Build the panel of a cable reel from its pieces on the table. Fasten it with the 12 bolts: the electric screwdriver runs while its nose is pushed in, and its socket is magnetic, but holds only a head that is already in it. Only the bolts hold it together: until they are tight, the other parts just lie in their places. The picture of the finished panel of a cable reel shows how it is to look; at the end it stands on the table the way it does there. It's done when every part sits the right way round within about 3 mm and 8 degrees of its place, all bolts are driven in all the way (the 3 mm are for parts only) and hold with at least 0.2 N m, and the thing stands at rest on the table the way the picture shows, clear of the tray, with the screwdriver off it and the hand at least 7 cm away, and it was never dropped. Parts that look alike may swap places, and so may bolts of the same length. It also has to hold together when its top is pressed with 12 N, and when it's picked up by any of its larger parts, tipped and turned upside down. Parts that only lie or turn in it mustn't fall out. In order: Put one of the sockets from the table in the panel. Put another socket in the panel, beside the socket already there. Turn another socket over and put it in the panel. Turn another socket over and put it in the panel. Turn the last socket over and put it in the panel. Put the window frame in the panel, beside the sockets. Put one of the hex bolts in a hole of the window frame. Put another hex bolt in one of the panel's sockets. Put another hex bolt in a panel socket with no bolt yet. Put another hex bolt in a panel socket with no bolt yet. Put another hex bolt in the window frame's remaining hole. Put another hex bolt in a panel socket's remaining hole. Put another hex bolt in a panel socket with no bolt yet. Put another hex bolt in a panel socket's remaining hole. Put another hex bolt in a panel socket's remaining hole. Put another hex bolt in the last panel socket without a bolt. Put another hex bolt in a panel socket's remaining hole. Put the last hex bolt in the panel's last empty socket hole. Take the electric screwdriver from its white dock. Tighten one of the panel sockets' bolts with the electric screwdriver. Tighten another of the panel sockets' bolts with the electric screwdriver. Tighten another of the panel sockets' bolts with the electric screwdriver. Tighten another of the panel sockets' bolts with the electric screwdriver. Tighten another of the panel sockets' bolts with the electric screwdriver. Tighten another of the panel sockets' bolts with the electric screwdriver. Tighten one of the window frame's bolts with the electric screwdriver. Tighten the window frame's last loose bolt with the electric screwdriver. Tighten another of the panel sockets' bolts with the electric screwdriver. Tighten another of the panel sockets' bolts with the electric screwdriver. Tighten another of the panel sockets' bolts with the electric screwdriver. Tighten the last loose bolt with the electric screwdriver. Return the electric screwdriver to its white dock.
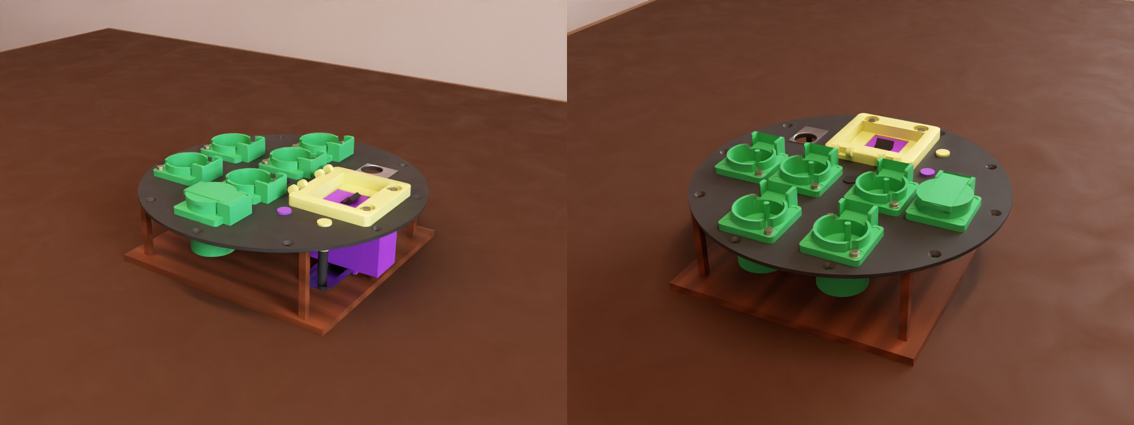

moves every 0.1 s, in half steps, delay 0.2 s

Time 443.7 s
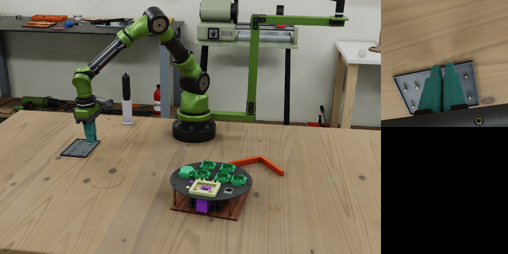C521 R415664640509600503477505403006e471561652

R574484431502490467500
R571484434501488465500
R571484436501488465500
R574484438500490466500
R579484437500490466500
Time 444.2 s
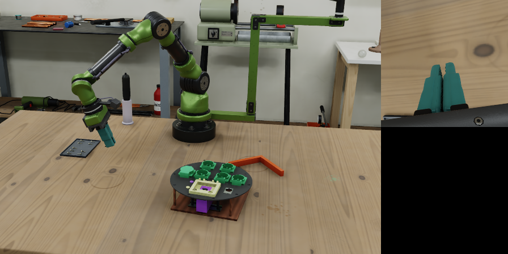C521 R435659621538592509491513401006e471564646

R581484437498490466500
R579484441498492466500
R578484445498492466500
R580482446496492465500
R582482446496492465500
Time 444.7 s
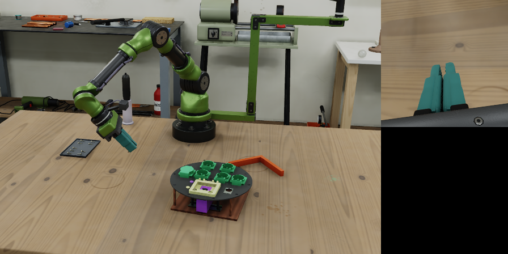C521 R456655604564576514504514401006e469570639

R584482447496494465500
R586482447496494465500
R586482446496494467500
R586486447496496467500
R583488451495498471500
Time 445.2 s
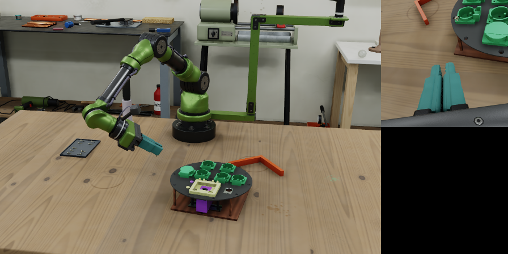C521 R478650590583552517515508401006e469578633

R580490452497498476500e524526470
R575496456497498484500
R564504464499500491500
R544514474499502496500
R526518485
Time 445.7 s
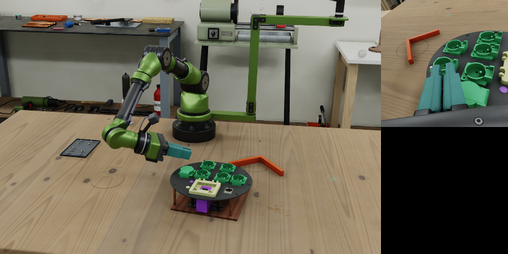C521 R501647576593532519520501402006e473586625

R511520493
R503516497500500500500
R498510499
hold
hold
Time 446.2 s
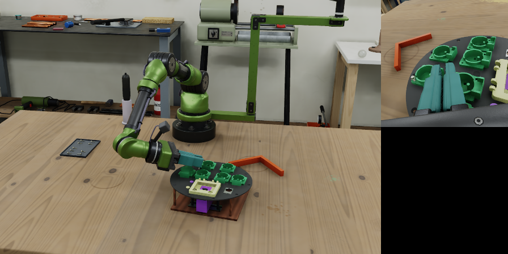C521 R507652572594530518519500402006e476590621

R500502500
hold
R500500500
hold
hold
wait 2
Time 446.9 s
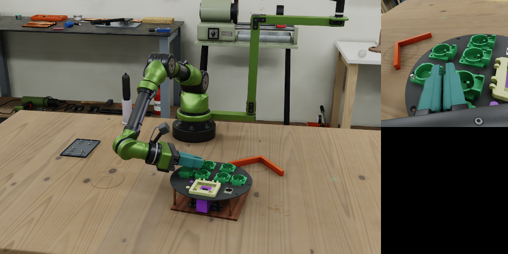C521 R507652572594530518519500402006e476590621

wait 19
R500502500
hold
R500502500
R498502499
R498504499
hold
R500502500
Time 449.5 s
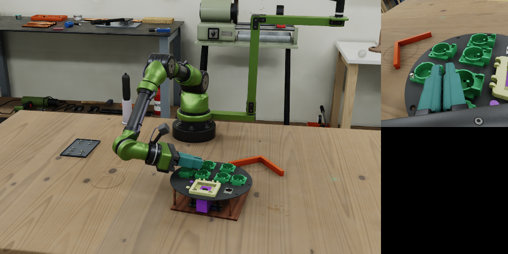C521 R507653572594530518519500402006e476591621

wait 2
R499502497
R501500498
R503500499
R502500501
hold
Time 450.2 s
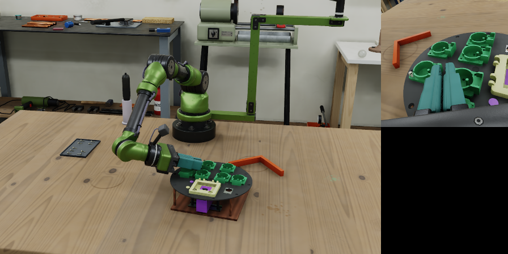C521 R507653572594530519519500402006e476591621

R499500502
hold
R498500499
R499502497
hold
hold
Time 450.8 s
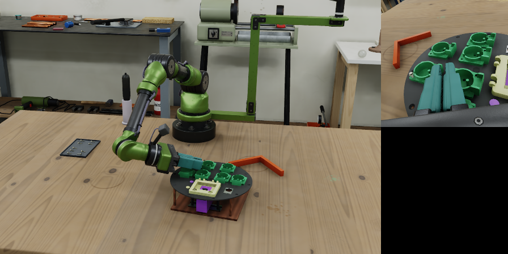C521 R507653572594530518519500402006e476591621

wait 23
R500500500500500500515
R500500500500500500504
hold
hold
hold
hold
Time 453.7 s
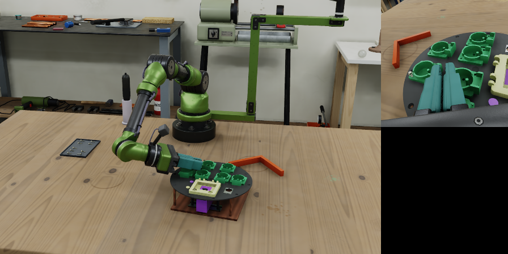C521 R507653572594530518519500402012e476592621

hold
hold
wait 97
R497492503
R492476506
R474470517494498500500
